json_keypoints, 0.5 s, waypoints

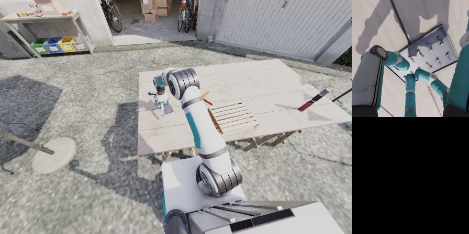R 685 161 807, -1 -1 -100, 22 -98 0, 15, tips 0 -16 132, 113 -37 129, 9 13 133, -9 13 133, -113 -37 129. Base. Head -11 55. Camera 14 174 1573, 57 -11 -82, -18 -98 0
{"arm": {"points": [685.3, 162.0, 926.6, 680.7, 178.4, 806.6, 688.5, 144.1, 806.7], "thumb": [0.0, -15.8, 132.4], "index": [112.8, -36.5, 129.1], "middle": [9.1, 12.5, 132.6], "ring": [-9.1, 12.6, 132.6], "little": [-112.7, -36.6, 128.9]}, "base": [0.0, 0.0, 0.000], "head": [-0.185, 0.954]}

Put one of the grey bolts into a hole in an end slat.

{"arm": {"points": [707.4, 160.1, 889.1, 702.0, 177.3, 769.0, 712.0, 141.8, 769.1], "thumb": [0.0, -16.9, 132.4], "index": [113.1, -36.6, 128.8], "middle": [9.6, 13.8, 132.6], "ring": [-9.4, 13.5, 132.7], "little": [-113.0, -36.8, 128.7]}, "base": [0.0, 0.1, 0.000]}
